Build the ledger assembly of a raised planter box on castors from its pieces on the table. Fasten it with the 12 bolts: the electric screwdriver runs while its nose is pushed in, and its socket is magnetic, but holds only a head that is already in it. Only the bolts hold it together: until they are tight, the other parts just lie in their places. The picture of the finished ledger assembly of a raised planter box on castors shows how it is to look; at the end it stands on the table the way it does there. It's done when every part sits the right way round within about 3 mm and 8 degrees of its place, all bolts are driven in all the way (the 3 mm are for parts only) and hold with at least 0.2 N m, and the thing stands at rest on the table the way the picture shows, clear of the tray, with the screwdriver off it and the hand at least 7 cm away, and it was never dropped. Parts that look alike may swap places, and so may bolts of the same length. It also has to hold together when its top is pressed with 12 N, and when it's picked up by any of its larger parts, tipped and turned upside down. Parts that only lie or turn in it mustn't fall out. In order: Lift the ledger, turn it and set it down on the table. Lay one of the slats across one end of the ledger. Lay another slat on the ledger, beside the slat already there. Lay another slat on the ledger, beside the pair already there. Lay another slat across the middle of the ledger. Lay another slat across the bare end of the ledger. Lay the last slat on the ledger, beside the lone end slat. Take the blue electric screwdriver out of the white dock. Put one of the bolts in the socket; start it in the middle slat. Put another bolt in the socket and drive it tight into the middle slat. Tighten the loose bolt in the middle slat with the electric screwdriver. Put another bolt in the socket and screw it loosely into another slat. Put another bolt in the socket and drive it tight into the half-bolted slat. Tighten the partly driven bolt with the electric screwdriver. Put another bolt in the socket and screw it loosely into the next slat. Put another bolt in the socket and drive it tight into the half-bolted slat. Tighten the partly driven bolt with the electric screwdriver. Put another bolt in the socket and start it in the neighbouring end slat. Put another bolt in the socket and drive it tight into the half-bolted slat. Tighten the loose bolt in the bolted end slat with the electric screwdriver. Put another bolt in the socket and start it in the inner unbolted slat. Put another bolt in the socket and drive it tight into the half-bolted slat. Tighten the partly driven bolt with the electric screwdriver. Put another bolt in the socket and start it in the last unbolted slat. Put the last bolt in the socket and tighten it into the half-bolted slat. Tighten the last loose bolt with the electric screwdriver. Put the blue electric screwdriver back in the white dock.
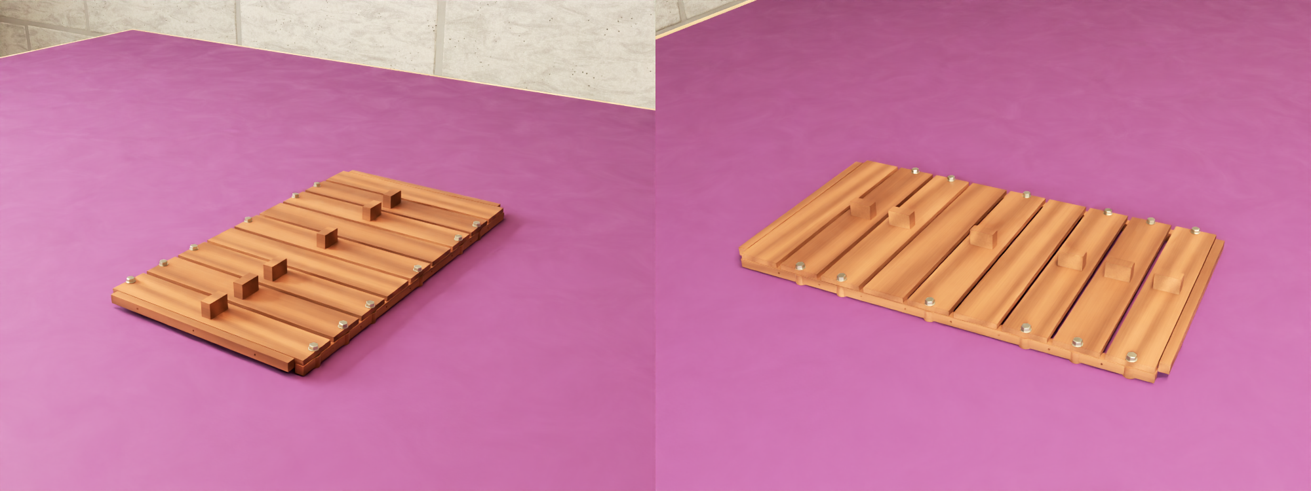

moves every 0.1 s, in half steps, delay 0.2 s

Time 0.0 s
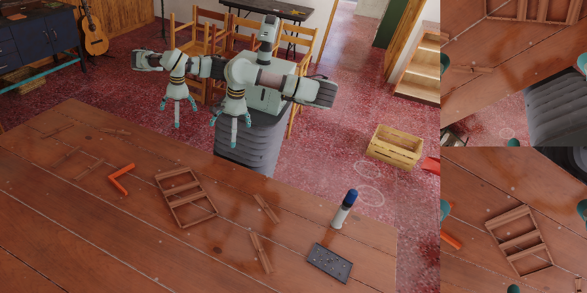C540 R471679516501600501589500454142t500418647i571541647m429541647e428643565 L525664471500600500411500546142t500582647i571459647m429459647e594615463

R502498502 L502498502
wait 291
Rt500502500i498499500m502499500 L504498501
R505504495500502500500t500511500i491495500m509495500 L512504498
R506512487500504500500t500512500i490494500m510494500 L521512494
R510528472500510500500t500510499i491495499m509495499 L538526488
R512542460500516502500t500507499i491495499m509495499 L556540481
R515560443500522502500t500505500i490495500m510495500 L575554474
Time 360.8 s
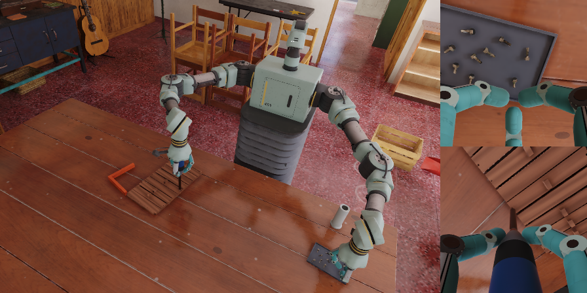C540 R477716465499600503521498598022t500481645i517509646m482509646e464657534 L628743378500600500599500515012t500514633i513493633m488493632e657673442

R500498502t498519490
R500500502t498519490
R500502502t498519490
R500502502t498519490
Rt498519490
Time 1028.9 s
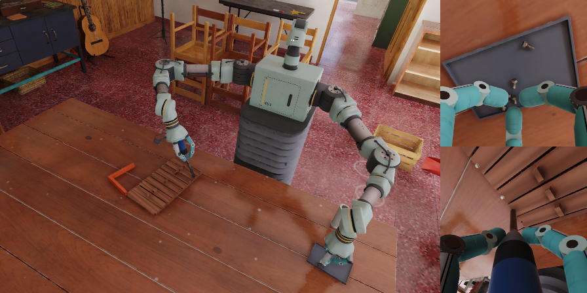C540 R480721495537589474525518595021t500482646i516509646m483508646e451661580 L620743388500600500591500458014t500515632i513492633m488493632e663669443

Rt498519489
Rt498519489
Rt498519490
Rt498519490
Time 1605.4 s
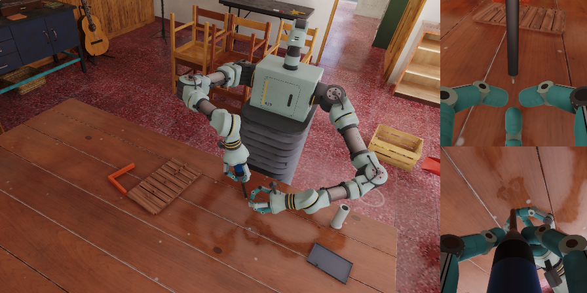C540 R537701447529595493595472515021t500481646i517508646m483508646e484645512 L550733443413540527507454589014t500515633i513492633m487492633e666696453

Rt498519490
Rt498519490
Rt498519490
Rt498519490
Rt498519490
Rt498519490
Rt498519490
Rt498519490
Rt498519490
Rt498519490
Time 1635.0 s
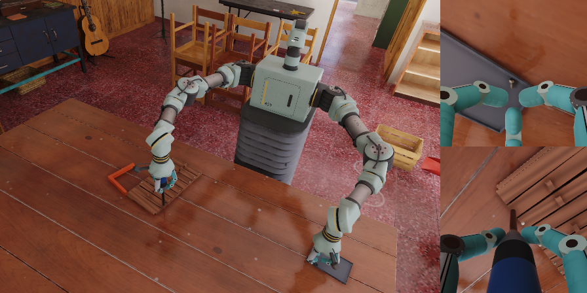C540 R462719445499600500521500598021t500481646i517508646m483508646e480650514 L609743389500600500413500451014t500515633i513492633m487492633e652660440

Rt498519490
Rt498519490
Rt498519490
Rt498519490
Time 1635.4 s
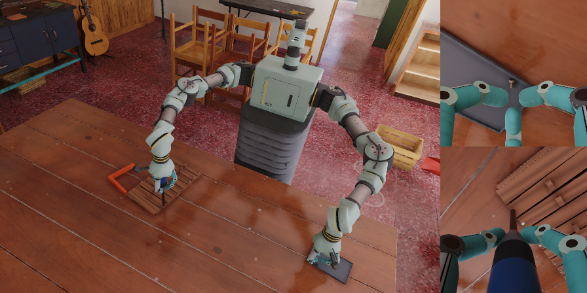C540 R462719445499600500521500598021t500481646i517508646m483508646e480650514 L609743389500600500413500452014t500515633i513492633m487492633e652660440

R501502504t498519490
R501500504t498519490
R501498504t498519490m528486480
R501496506t498519490
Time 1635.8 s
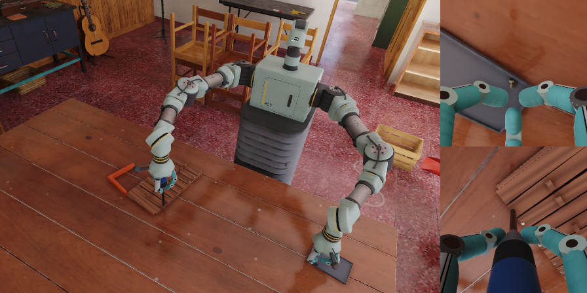C540 R462719445499600500521500598021t500481646i517508646m483508646e480650514 L609743389500600500413500452014t500515633i513492633m487492633e652660440

Rt498519490
Rt498519490m529485479
Rt498519490
Rt498519490m529486480
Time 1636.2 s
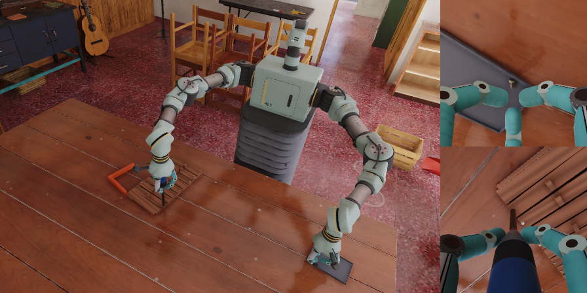C540 R462719445499600500521500598021t500481646i517508646m483508646e480650514 L609743388500600500413500451014t500515633i513492633m487492633e652660440

Rt498519490
Rt498519490
Rt498519490
Rt498519490
Rt498519490
Rt498519490
Rt498519490
Rt498519490
Rt498519490
Rt498519490
Rt498519490
Rt498519490
Rt498519490
Rt498519490
Rt498519490
Rt498519490
Rt498519490
Rt498519490
Rt498519490
Rt498519490
Rt498519490
Rt498519490
Rt498519490
Rt498519490
Rt498519490
Rt498519490
Rt498519490
Rt498519490
Rt498519490
Rt498519490
Rt498519490
Rt498519490
Rt498519490
Rt498519490
Rt498519490
Rt498519490
Rt498519490
Rt498519490
Rt498519490
Rt498519490
Rt498519490
Rt498519490
Rt498519490
Rt498519490
Rt498519490
Rt498519490
Rt498519490
Rt498519490
Rt498519490
Rt498519490
Rt498519490
Rt498519490
Rt498519490
Rt498519490
Rt498519490
Rt498519490
Rt498519490
Rt498519490
Rt498519490
Rt498519490
Rt498519490
Rt498519490
Rt498519490
Rt498519490
Rt498519490
Rt498519490
Rt498519490
Rt498519490
Rt498519490
Rt498519490
Rt498519490
Rt498519490
Rt498519490
Rt498519490
Rt498519490
Rt498519490
Rt498519490
Rt498519490
Rt498519490
R497498507497500496500t498519490
R493496509495500493500t498519490
R486498514490500486500t498519490m529486479
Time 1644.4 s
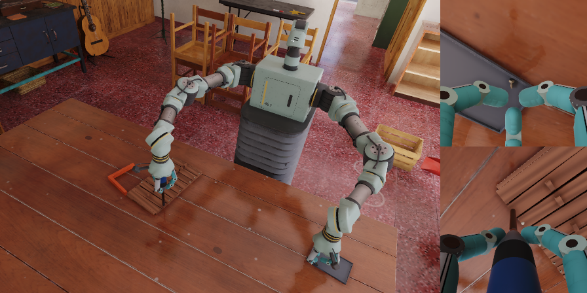C540 R462719445499600500521500598021t500481646i517508646m483508646e480650514 L609743389500600500413500451014t500515633i513492633m487492633e653660440

R479498522485500480500t498519490
R472500527479500473500t498519490m529486480
R466502530476500467500t498519490m528486480
R464506530476500465500t498519490
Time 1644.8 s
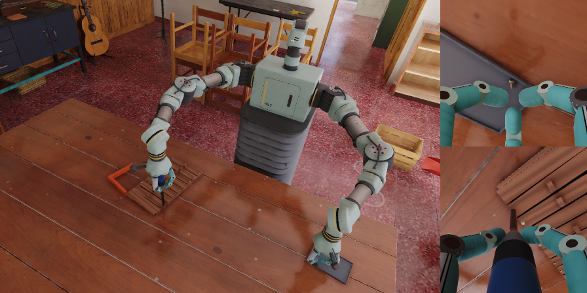C540 R460719447505600496521503598021t500481646i517508646m484508646e476651518 L609743388500600500413500452014t500515633i513492633m487492633e653660440

R466508530476500465500t498519490
R470508527477500469500t498519490
R476506524480502475500t498519490m529486480
R483500519485502482500t498519490
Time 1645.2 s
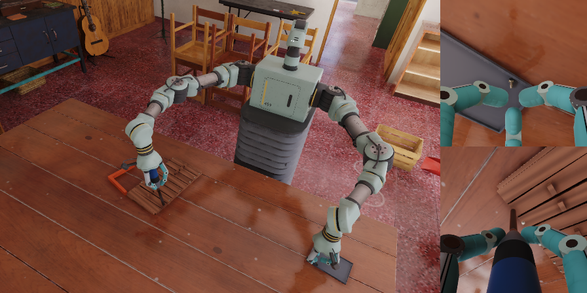C540 R455720450525595482523512597021t500481646i517508646m483508646e469656526 L609743389500600500413500451014t500515633i513492633m487492633e653660440

R488494514492500489500t498519490m528486481
R493488509495500495500t498519490m528486480
R499484508t498519490m529486479
R501482508t498519490
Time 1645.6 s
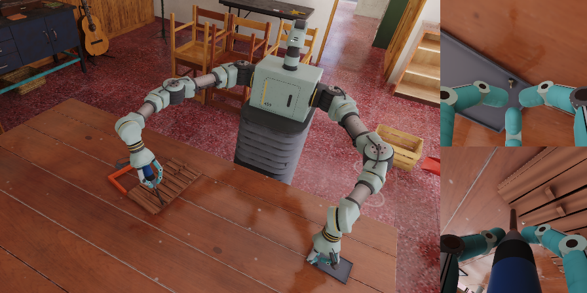C540 R451721453536589473525519595021t500481646i517508646m483508646e466660531 L609743389500600500413500451014t500515633i513492633m487492633e653660440

R501482508t498519490m529486480
R503486506t498519490i471487480m528486480
Rt498519490
Rt498519490
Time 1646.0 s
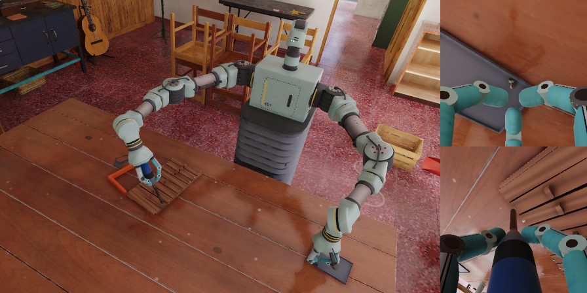C540 R450719454537589472525519595021t500481646i517508646m483508646e465659531 L609743389500600500413500452014t500515633i513492633m487492633e653660440

Rt498519490
Rt498519490
Rt498519490
Rt498519490
Rt498519490
Rt498519490
Rt498519490
Rt498519490
Rt498519490
Rt498519490
Rt498519490
Rt498519490
Rt498519490
Rt498519490
Rt498519490
Rt498519490
Rt498519490i472486480
Rt498519490
Rt498519490m529486480
Rt498519490
Rt498519490
Rt498519490
Rt498519490
Rt498519490
Rt498519490
Rt498519490
Rt498519490
Rt498519490
Rt498519490
Rt498519490
Rt498519490
Rt498519490
Rt498519490
Rt498519490
Rt498519490
Rt498519490
Rt498519490
Rt498519490
Rt498519490
Rt498519490
Rt498519490
Rt498519490
Rt498519490
Rt498519490
Rt498519490
Rt498519490
Rt498519490
Rt498519490
Rt498519490
Rt498519490
Rt498519490
Rt498519490
Rt498519490
Rt498519490
Rt498519490
Rt498519490
Rt498519491
Rt498519491
Rt498519490
Rt498519490i471486480m528486480
Rt498519490
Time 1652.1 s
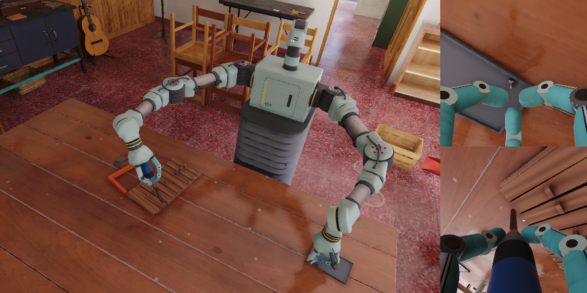C540 R450719454537589472525519595021t500482646i517508646m483508646e465659531 L609743389500600500413500451014t500515633i513492633m487492633e653660440

Rt498519490
Rt498519490
Rt498519490
Rt498519490
Rt498519490
Rt498519490
Rt498519490
Rt498519490
Rt498519490
Rt498519490
Rt498519490
Rt498519490
Rt498519490
Rt498519490
Rt498519490
Rt498519490
Rt498519490
Rt498519490
Rt498519490
Rt498519490
Rt498519490
Rt498519490
Rt498519490
Rt498519490
Rt498519490
Rt498519490
Rt498519490
Rt498519490
Rt498519490
Rt498519490
Rt498519490
Rt498519490
Rt498519490
Rt498519490
Rt498519490
Rt498519490
Rt498519490
Rt498519490
Rt498519490
Rt498519490
Rt498519490
Rt498519490m528486481
Rt498519490
Rt498519490
Rt498519489m528486480
Rt498519489
Rt498519490
Rt498519490m528486481
Rt498519490
Rt498519490
Rt498519490
Rt498519490
Rt498519490
Rt498519490
Rt498519490
Rt498519490
Rt498519490
Rt498519490
Rt498519490
Rt498519490 L502498502500504500500
Rt498519490 L504502499500520500500
Rt498519490 L506506497500544500500
Rt498519490 L507512493500572500500
Rt498519490 L509518490500584500500
Rt498519490 L507522493500570500500
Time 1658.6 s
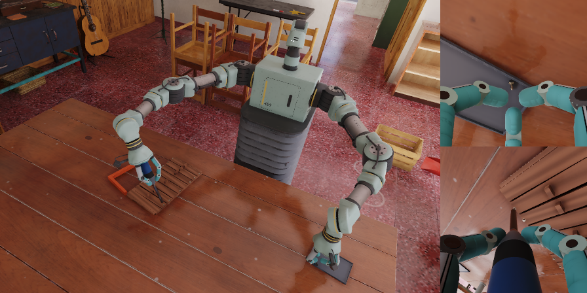C540 R450719454537589472525519595021t500482646i517509646m483508646e465659531 L609744388500600500408500461014t500515633i513492633m487492633e652661440

Rt498519490 L506524497500546500500
Rt498519490 L504518499
Rt498519490 L506512499
Rt498519490 L508506501
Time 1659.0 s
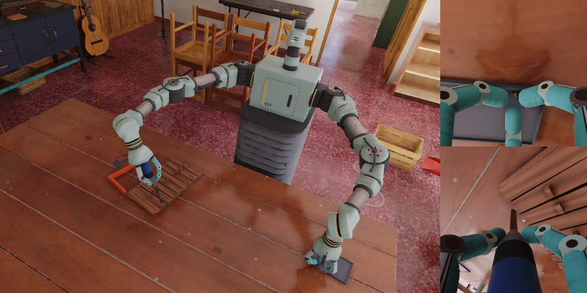C540 R450719454537589472525519595021t500482646i517509646m483508646e465659531 L610748386500600500400500501014t500515633i513492633m487492633e650663440

Rt498519490 L512502500
Rt498519490 L516502501
Rt498519490 L520502501500500500500
Rt498519490m528487481 L520502501
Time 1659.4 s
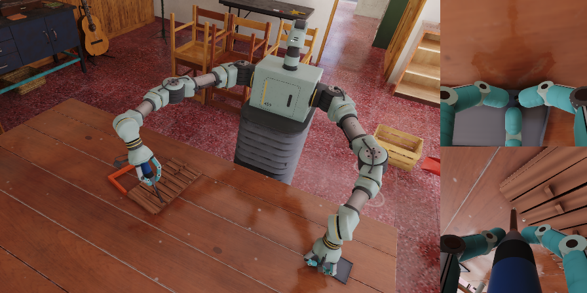C540 R450719454537589472525519595021t500482646i517509646m483508646e465659531 L611749386500600500400500505014t500515632i513493632m487492633e650664440

Rt498519490 L521502503i501499501
Rt498519490 L519504505
Rt498519490 L517504507500500500500t500501501
Rt498519490 L517504507
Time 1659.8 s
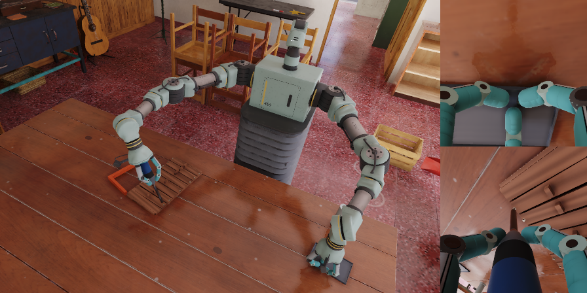C540 R450719454537589472525519595021t500482646i517509646m483508646e466659531 L614749385500600500400500505013t500515632i512493632m487492633e651665440

Rt498519490 L516500510
Rt498519490 L516500510
Rt498519490 L514498512
Rt498519490 L510494511
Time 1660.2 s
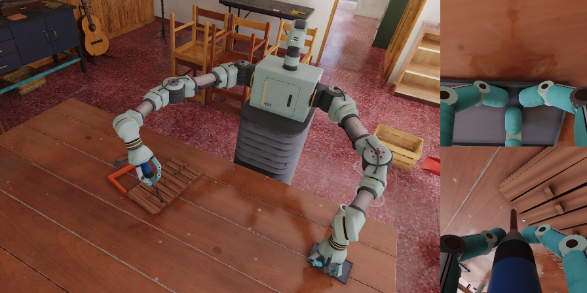C540 R450719454537589472525519595021t500482646i517509646m483508646e466659531 L616750386500600500400500505014t500515633i513493633m487493632e654665440

Rt498519490i471487480 L508486511
Rt498519490 L508468513
Rt498519490 L509452519
Rt498519490 L514448522
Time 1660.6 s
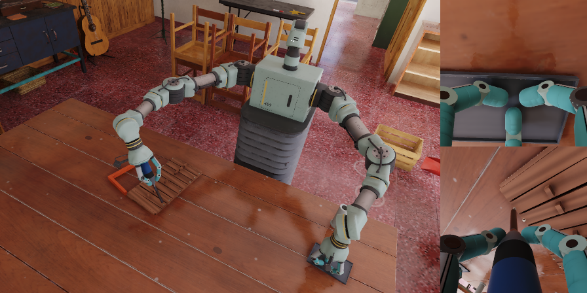C540 R450719454537589472525519595021t500482646i517509646m483508646e466659531 L618750387500600500400500505014t500515633i513492633m487493632e657664441

Rt498519490 L512456522
Rt498519490 L509472515
Rt498519490 L503486508
Rt498519490
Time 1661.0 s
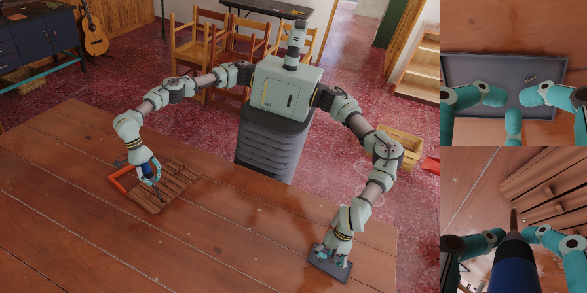C540 R450718454537589472525519595021t500482646i517509646m483508646e465659531 L620743390500600500400500505014t500515633i513492633m487493632e662659442

Rt498519490
Rt498519490
Rt498519490
Rt498519490
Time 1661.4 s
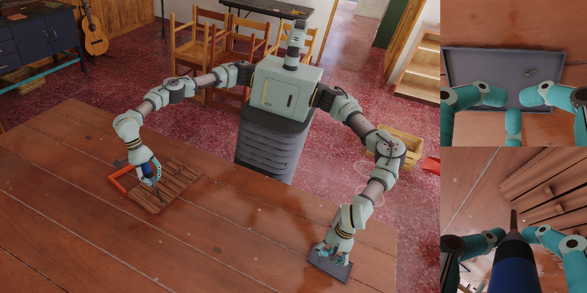C540 R450719454537589472525519595021t500482646i517509646m483508646e466659531 L620741391500600500400500505014t500515633i513492633m487493632e663658442

Rt498519490
Rt498519490
Rt498519490
Rt498519490
Rt498519490
Rt498519490
Rt498519490
Rt498519490
Rt498519490i472486480
Rt498519490
Rt498519490
Rt498519490
Rt498519490
Rt498519490
Rt498519490
Rt498519490
Rt498519490
Rt498519490
Rt498519490
Rt498519490
Rt498519490
Rt498519490
Rt498519490
Rt498519490
Rt498519490
Rt498519490
Rt498519490
Rt498519490
Rt498519490
R503492506t498519490 L501496504500496500500
R503484506t498519490 L500496502500488500500
R503470506t498519490 L498496502500474500500
R503452504t498519490 L494496501498456500500
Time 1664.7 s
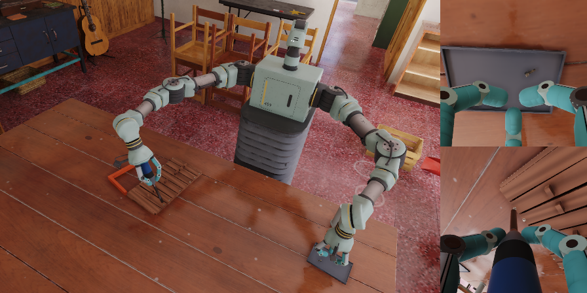C540 R450718454537589472525519595021t500482646i517509646m483508646e466659531 L620741391500600500400500504014t500515633i513492633m487493632e663658442

R507438503t498519490 L492496503498438500500
R511428502502502500500t498519490 L490494502500422500500
R525428502506506499500t498519490 L490494502500412500500
R543436501510514498500t498519490 L488494502500408500500
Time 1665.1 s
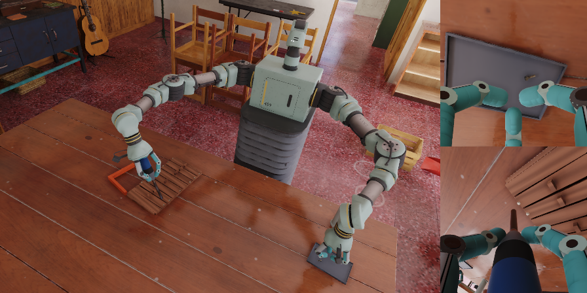C540 R450711453537589472525519595021t500482646i517509646m483508646e465656531 L619741391500600500403500477014t500515633i513492633m487493632e663658442

R567450499513522496500t498519490 L486494502500406500500
R589466500517530493500t498519490 L486494502500406500500e479502495
R605476497521536492500t498519490 L488494502500406500500
R615484495523540492500t498519490 L488494502500406500500
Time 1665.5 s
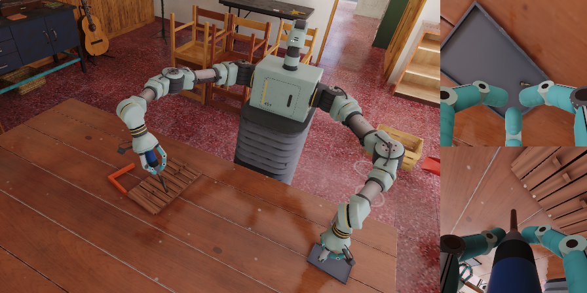C540 R457701453536590474534513593021t500482646i517509646m483508646e464649534 L617740391500600500429500430014t500515633i513492633m487493632e662659442

R616486493523542492500t498519490 L488496502500406500500
R618488493523542492500t498519490 L488496502500406500500
R616488493525542492500t498519490 L488496504500408500500
R616488493525542494500t498519490 L488498504500412498500
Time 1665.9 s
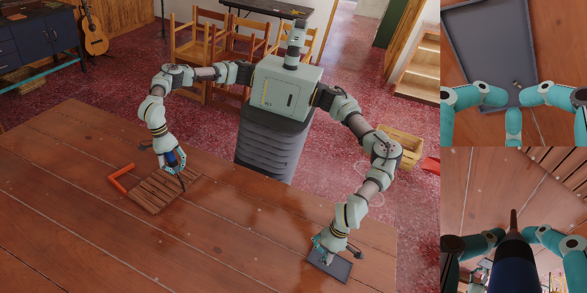C540 R477699452535591478555499584021t500482646i517509646m483508646e463646536 L614740391500600500477500403014t500515633i513492633m487493632e660659441

R616486491523542494500t498519490 L490502504500422498500
R618486491524542496500t498519490m528486481 L492506501500436500500
R616488491522544496500t498519490 L494510503500456500500
R616488491522544496500t498519490 L498512502498474500500
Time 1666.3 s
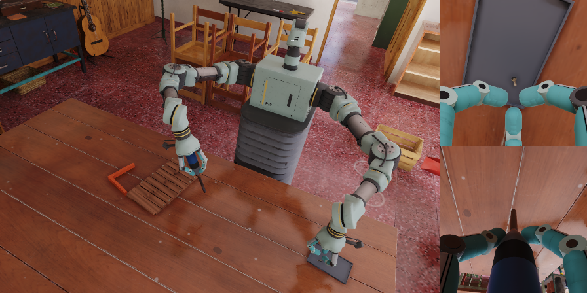C540 R496698450533593483573486566021t500482646i517509646m483508646e466643532 L612740391500600500528500404014t500515633i513492633m487493632e658660441

R616488491522544496500t498519490 L499510504498488500500
R614486493522544496500t498519490
R609486494522542496500t498519490e556482444
R597488496520538497500t498519490
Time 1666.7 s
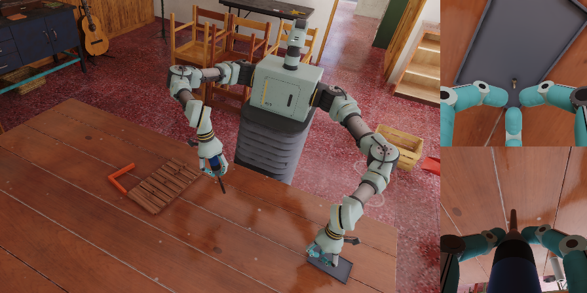C540 R516697448531594488587477543021t500482646i517509646m483508646e473641523 L612743391500600500543500410014t500515633i513492633m487493632e658662441

R581490497516530497500t498519490
R561492498512522498500t498519490
R538492500506514499500t498519490 L498496502
Rt498519490
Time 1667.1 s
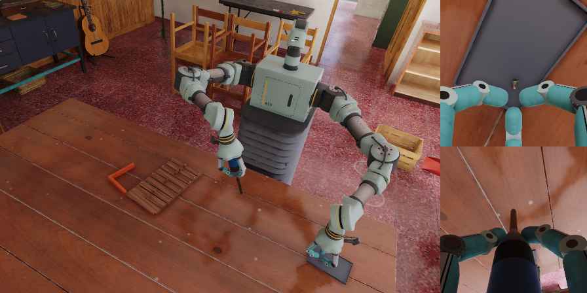C540 R533696447530595492594472520021t500482646i517509646m483508646e481638515 L612743391500600500543500410014t500515633i513492633m487493632e658662441

R505494503500504500500t498519490
Rt498519490
Rt498519490
Rt498519490
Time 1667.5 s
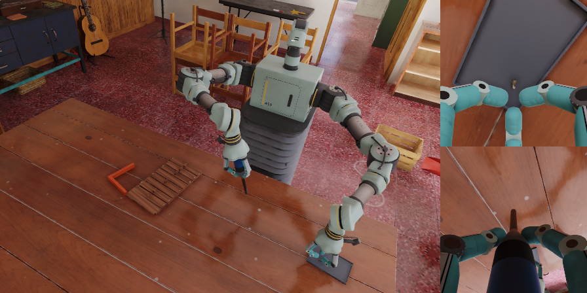C540 R537695447530595493595471515021t500482646i517509646m483508646e484637513 L612743391500600500543500410014t500515633i513492633m487493632e658662441

R501496504t498519490
Rt498519490
Rt498519490
Rt498519490
Rt498519490
Rt498519490
Rt498519490
Rt498519490
Rt498519490
Rt498519490
Rt498519490
Rt498519490
Rt498519490
Rt498519490
Rt498519490
Rt498519490
Rt498519490
Rt498519490
Rt498519490
Rt498519490
Rt498519490
Rt498519490
Rt498519490
Rt498519490
Rt498519490
Rt498519490 L501498504
Rt498519490 L499508504
Rt498519490 L499518504500502500500
Rt498519490 L497528505
Rt498519490 L499532504
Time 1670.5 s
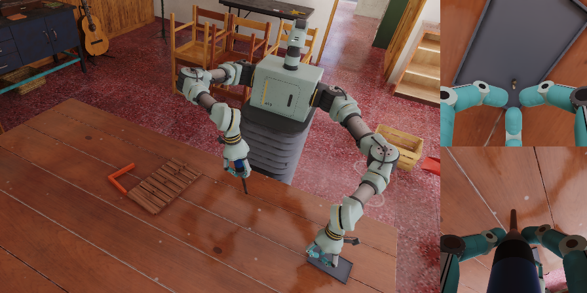C540 R537695447530595493595471515021t500482646i517509646m483508646e484637513 L612744391500600500543500410014t500515633i513492633m487493632e658662441

Rt498519490 L499530504
Rt498519490 L499522504
Rt498519490 L499514504
Rt498519490 L498508502
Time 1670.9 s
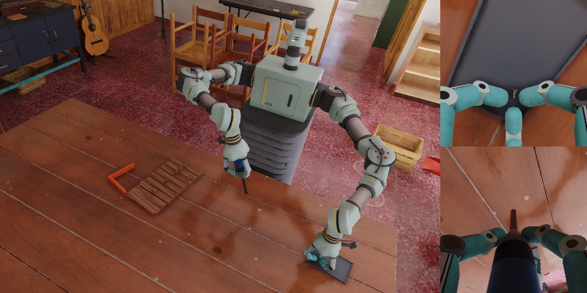C540 R537695447530595493595471515021t500482646i517509646m483508646e484637513 L612749391500600500542500409015t500515633i513492633m487493632e656666441

Rt498519490
Rt498519490 L498508502
Rt498519490 Lt500498499i498502499m502502499
Rt498519490 L501508504t500496498i495503497m505503497
